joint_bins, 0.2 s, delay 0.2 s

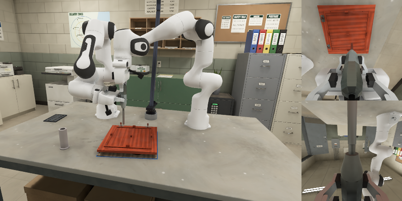R joints 20 4 -4 142 89 79 -146, 450 -60 266, -17 97 -17, -98 -17 -1, 34. L joints 17 6 31 114 -3 61 -31, 450 -60 323, 0 0 -100, 99 17 0, 54. Camera 1290 263 494, -95 -20 -25, -21 98 3

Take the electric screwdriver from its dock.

128 128 128 128 128 128 128 0 128 128 128 128 128 128 127 174
